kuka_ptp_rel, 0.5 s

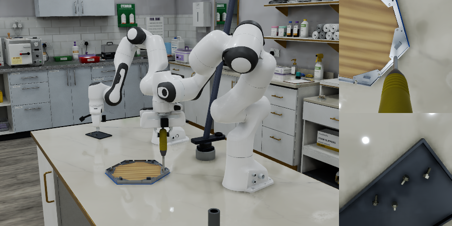R joints -99 28 43 145 -53 23 -166, 354 -674 45, 0 0 -100, -38 -92 0, 8. L joints -79 40 119 162 -46 51 -26, 293 107 198, 1 0 -100, -96 29 -1, 34. Camera 1062 1658 707, -45 -86 -23, -89 46 -2

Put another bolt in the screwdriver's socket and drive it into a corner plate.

R: GRIP(8.9)
L: PTP_REL {A1 0.54, A2 -0.89, A3 -0.97, A4 0.25, A5 -0.48, A6 -1.23, A7 0.25}
L: GRIP(27.1)
